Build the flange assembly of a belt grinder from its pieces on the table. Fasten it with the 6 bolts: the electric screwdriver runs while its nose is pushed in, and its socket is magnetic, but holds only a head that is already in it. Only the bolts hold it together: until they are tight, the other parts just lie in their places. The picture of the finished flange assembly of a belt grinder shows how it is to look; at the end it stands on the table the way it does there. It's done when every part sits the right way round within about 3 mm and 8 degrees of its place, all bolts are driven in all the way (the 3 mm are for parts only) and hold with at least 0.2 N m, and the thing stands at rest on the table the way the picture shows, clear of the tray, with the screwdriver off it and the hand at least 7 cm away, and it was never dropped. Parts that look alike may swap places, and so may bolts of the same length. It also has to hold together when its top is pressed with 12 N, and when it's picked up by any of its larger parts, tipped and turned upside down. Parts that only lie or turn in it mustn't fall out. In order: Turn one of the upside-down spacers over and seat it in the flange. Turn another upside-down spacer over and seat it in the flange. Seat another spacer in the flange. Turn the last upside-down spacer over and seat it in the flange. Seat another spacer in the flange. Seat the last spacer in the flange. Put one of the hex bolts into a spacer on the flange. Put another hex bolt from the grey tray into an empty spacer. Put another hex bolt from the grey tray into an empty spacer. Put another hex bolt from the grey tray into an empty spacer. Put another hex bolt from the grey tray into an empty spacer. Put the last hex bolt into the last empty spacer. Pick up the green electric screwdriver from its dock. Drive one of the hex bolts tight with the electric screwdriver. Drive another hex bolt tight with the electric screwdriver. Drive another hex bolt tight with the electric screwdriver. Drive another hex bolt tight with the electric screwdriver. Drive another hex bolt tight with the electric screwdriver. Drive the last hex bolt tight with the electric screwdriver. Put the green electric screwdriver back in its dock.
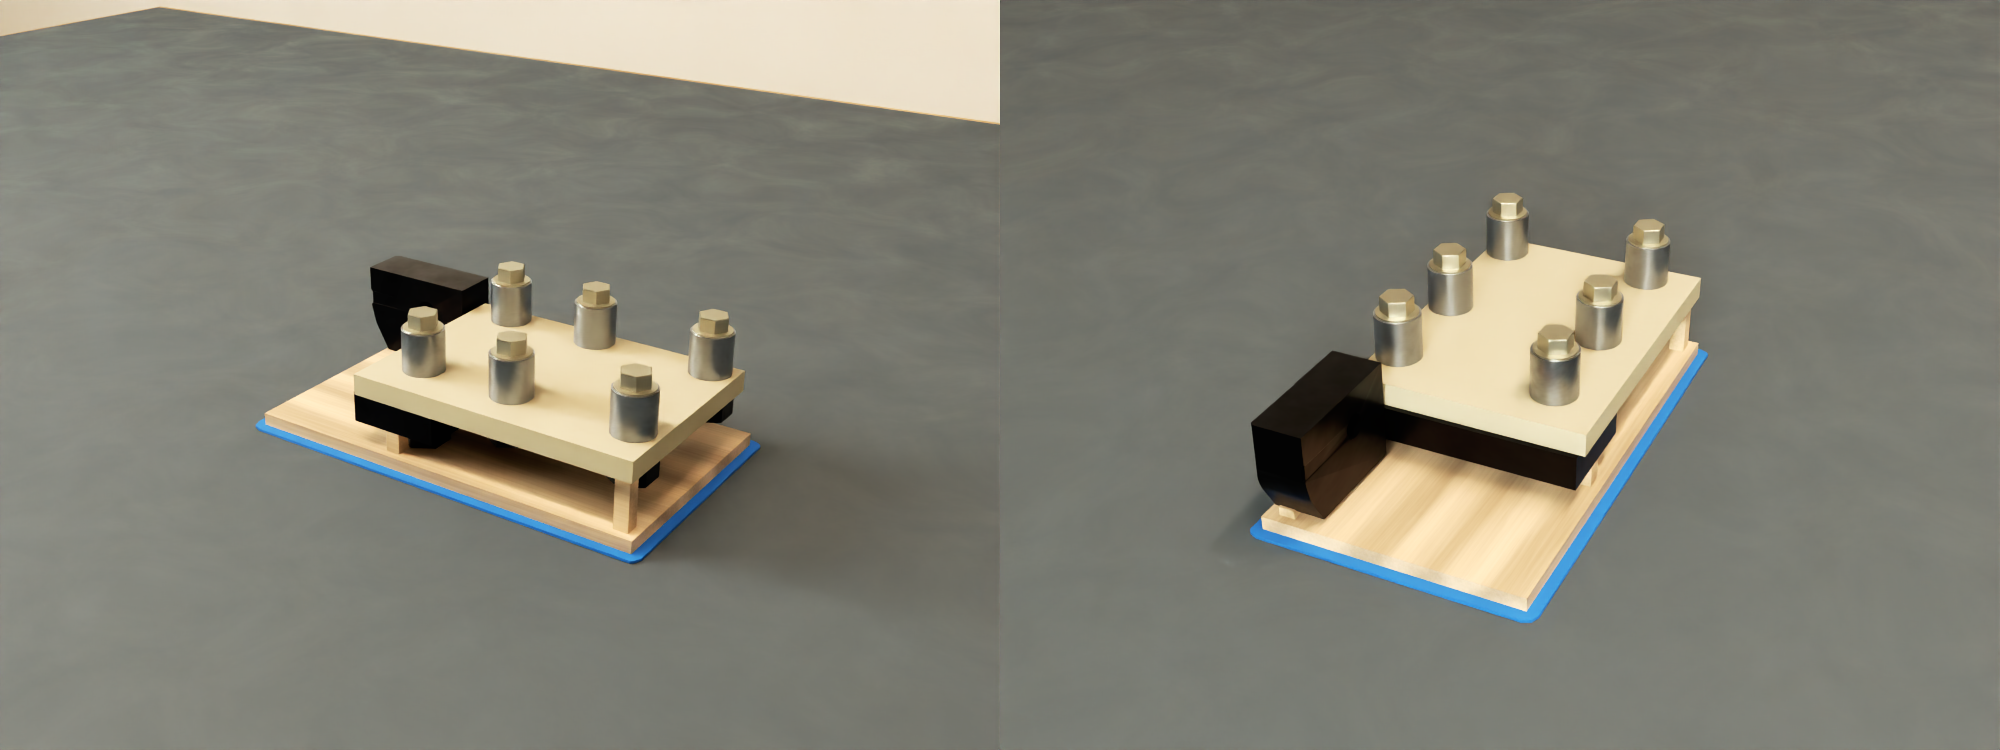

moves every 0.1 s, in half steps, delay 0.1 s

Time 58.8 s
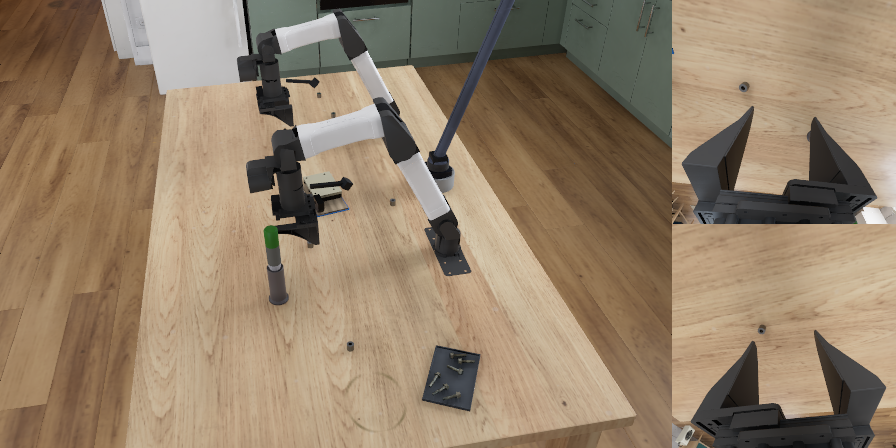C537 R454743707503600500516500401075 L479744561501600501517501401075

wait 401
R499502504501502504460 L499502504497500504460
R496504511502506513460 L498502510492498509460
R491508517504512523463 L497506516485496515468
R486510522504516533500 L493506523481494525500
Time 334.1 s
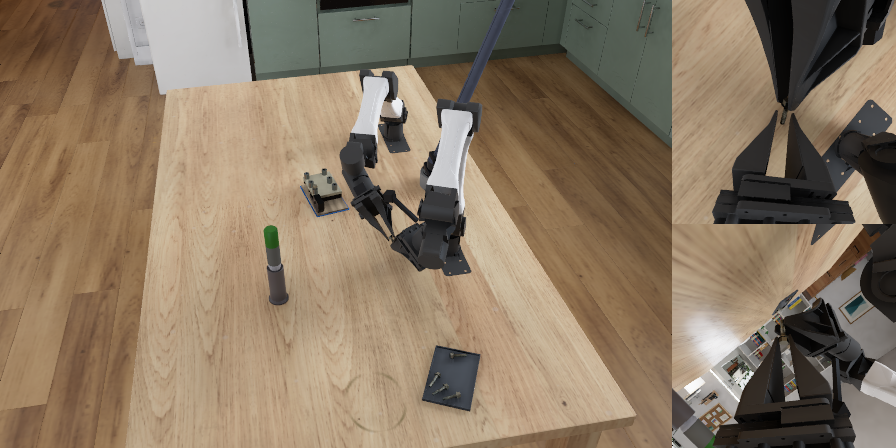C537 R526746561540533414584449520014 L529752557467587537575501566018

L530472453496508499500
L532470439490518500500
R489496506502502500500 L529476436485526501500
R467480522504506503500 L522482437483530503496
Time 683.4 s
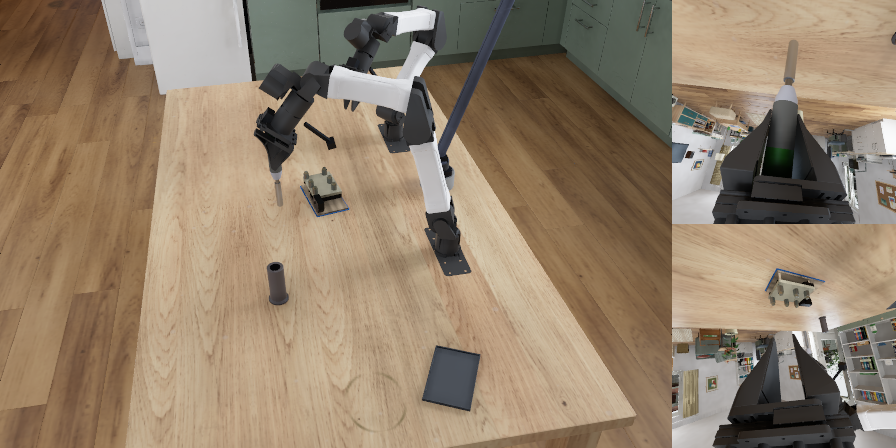C537 R501721679459568439581497442023 L452710586438578497507501400032

L474464391500480510500
L479464390500480510500
L485462387498482510500
L491462388498482510500
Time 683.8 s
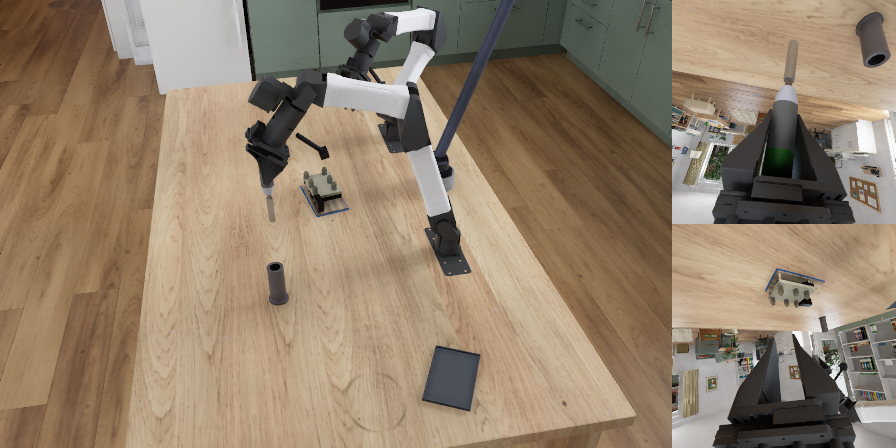C537 R501721679459568439581497442023 L450708567439578489519501402032

L497462387498482512500
L501464390498482512500
L506464393496482509500
L509468402496484511500
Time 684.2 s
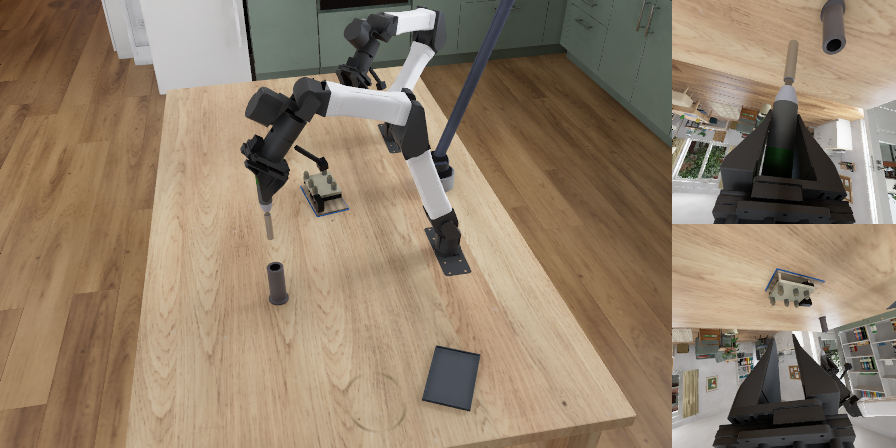C537 R501721679459568439581497442023 L452706544441578480533500405032

L509472412495486513500
L505480432495490513500
L500486457495494513500
L498490479495498513500
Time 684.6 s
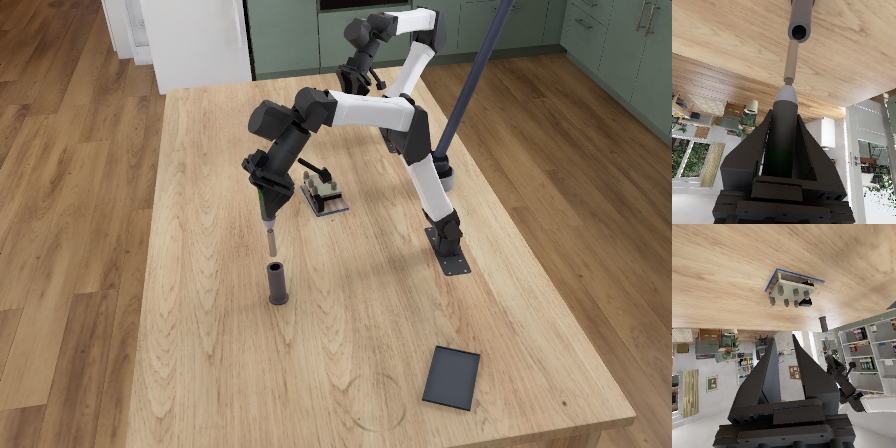C537 R501721679459568439581497442023 L455706532442578475540500408032

L496482491
L493468497
hold
hold
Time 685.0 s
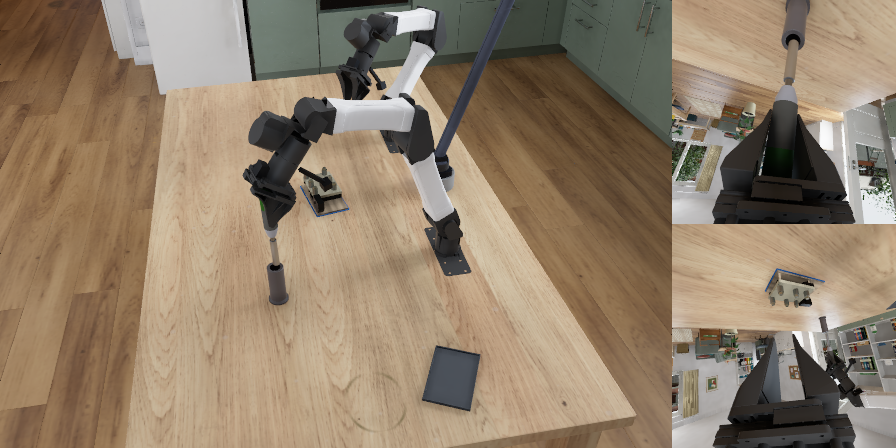C537 R501721679459568439581497442023 L456710530443579475540500409032

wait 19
L491460496
L488466500
L487472504
L487476502
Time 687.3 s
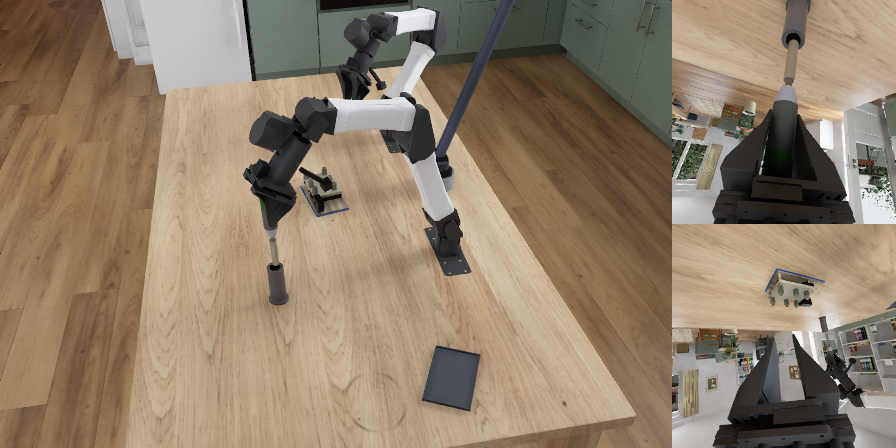C537 R501721679459568439581497442023 L456711531443578475540500408032

L487476504
L487476504493500517500
L489476502
L490478500
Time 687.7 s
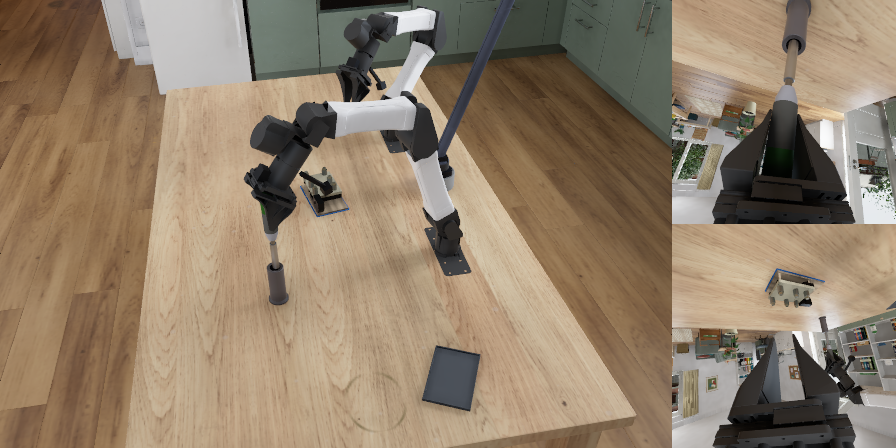C537 R501721679459568439581497442023 L456714532442578475540500408032

L488480498
L486486497
L487494495
L487502495
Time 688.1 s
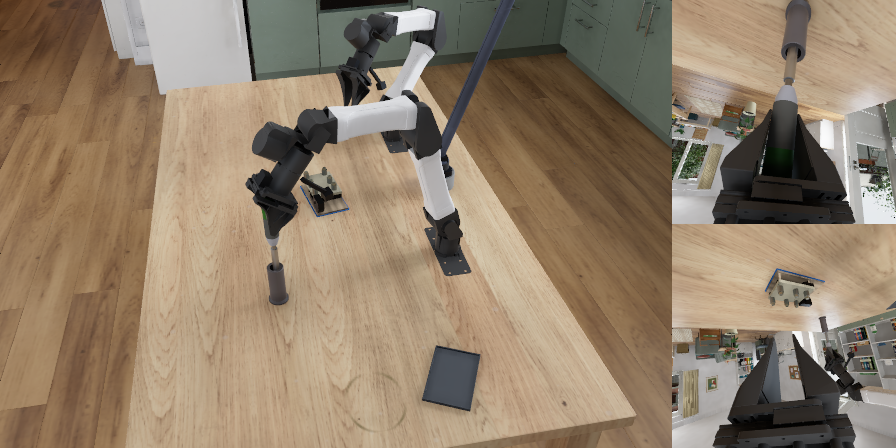C537 R501721679459568439581497442023 L456718532442578475540500408032

L487508495
L485510493
L485512495
L485508495
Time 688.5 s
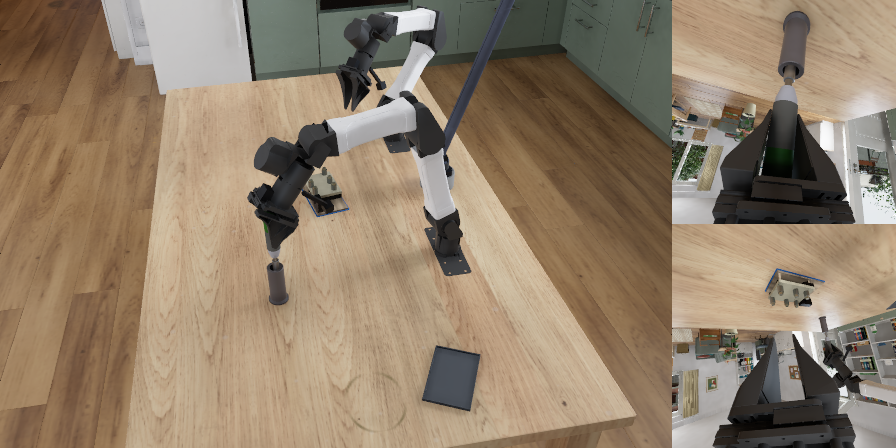C537 R501721679459568439581497442023 L456728532442578475540500408032

L485504491
L481504492
L481504492496500511500
L489508496497500506500
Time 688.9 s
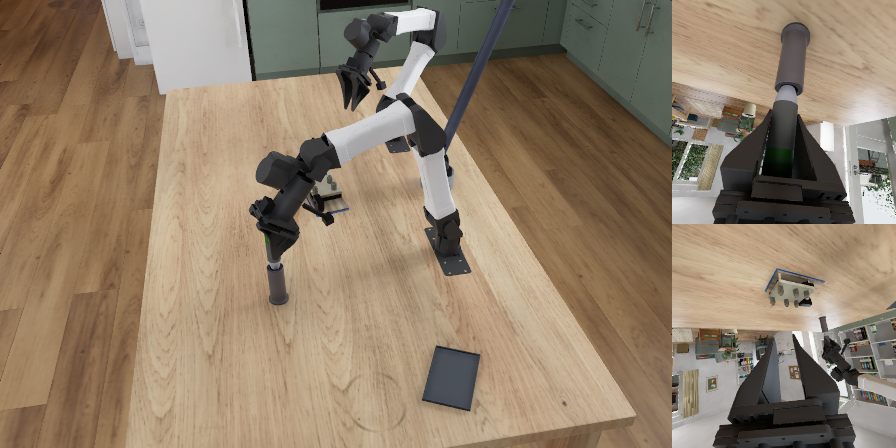C537 R501721679459568439581497442023 L455735531441577474540500408032

L494508499500500502500
L497508495
hold
hold
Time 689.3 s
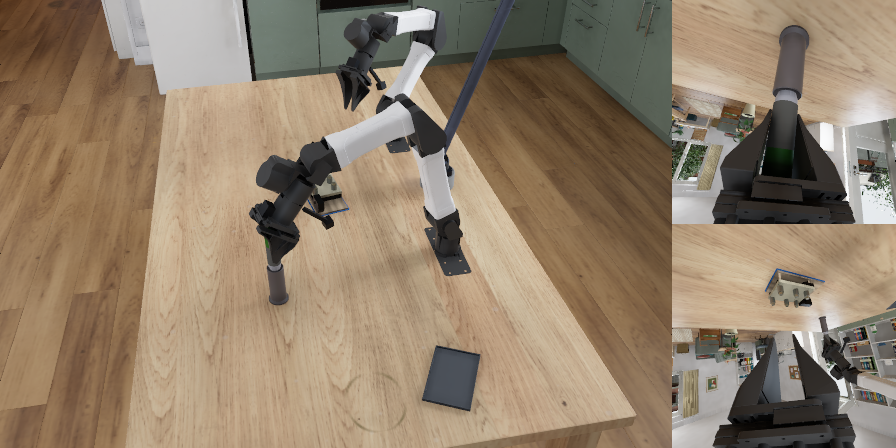C537 R501721679459568439581497442023 L455736531442577474540500408032

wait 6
L496504501500500500520
L498508502
L500512500500500498500
hold
hold
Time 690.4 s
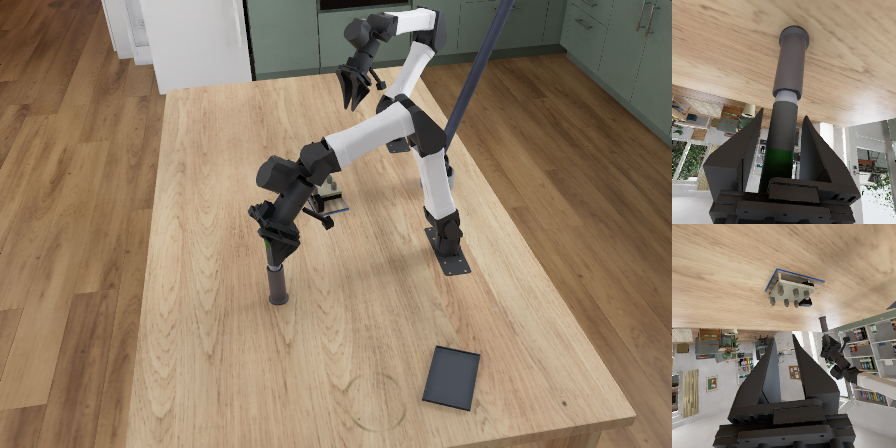C537 R501721679459568439581497442023 L455737531442577474540500408052

hold
L506504503
L524492511500500502500
L547484519
L568480529
L575482533
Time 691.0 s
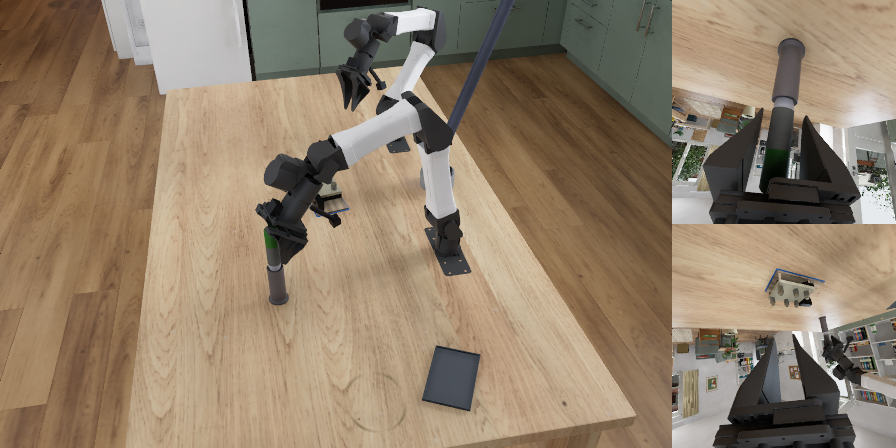C537 R501721679459568439581497442023 L461736533442577474540500408052

L581486534
L575488533500500500500
L562488528
L547492521
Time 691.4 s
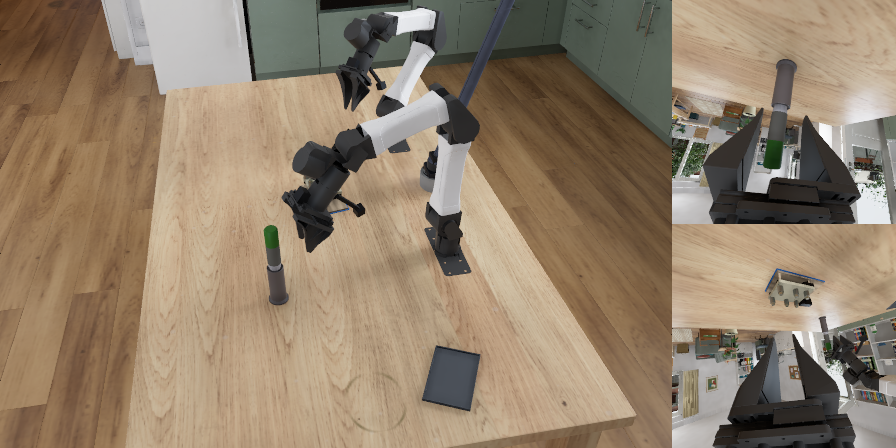C537 R501721679459568439581497442023 L475732539441576474540500408052

L532496514
L518498510
L511498506502500498500
L507500503
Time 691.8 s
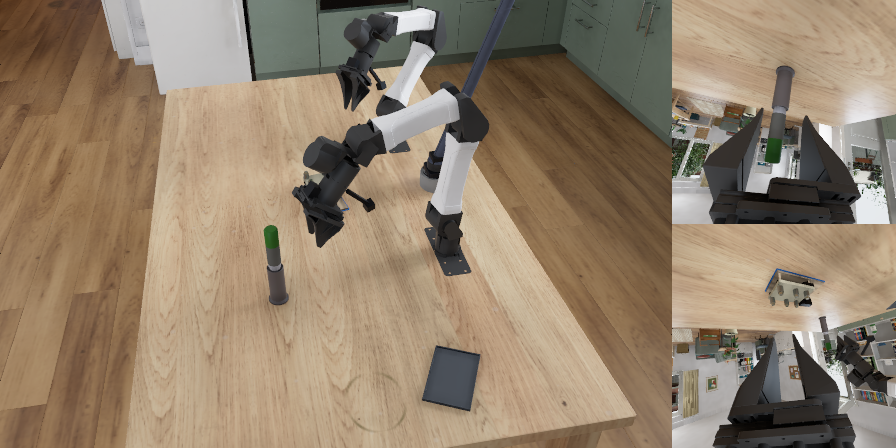C537 R501721679459568439581497442023 L479731541441577474540500408052

hold
hold
hold
hold
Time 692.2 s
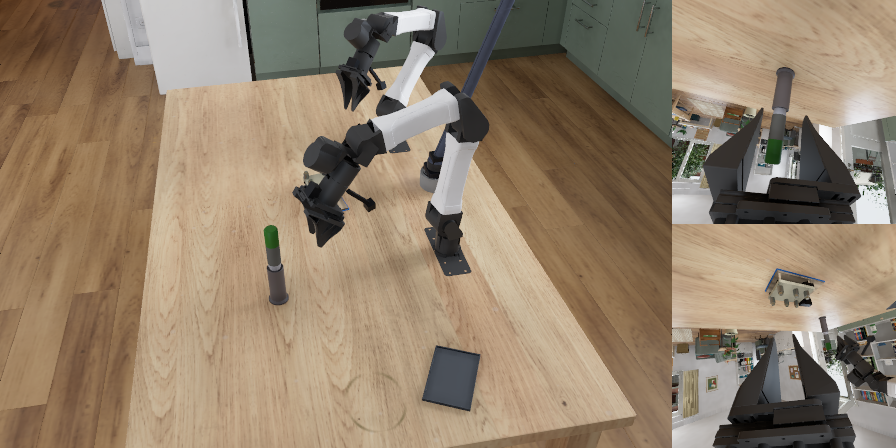C537 R501721679459568439581497442023 L480732541442577475540500408052

hold
hold
hold
hold
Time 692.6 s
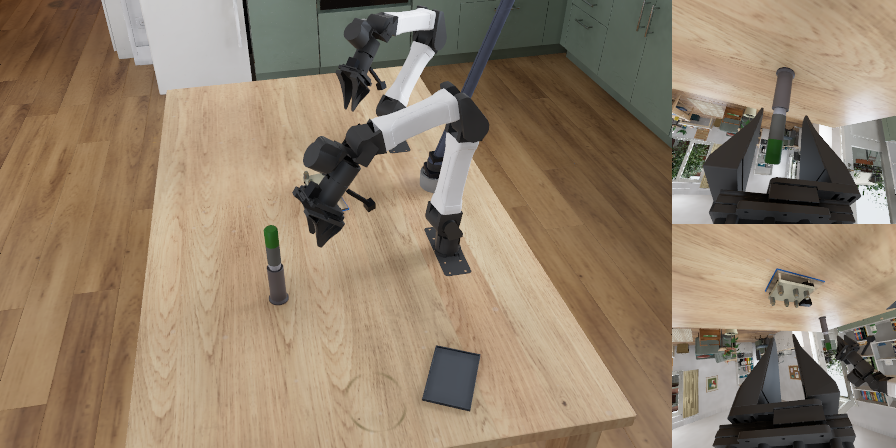C537 R501721679459568439581497442023 L480732541442577475540500408052

done
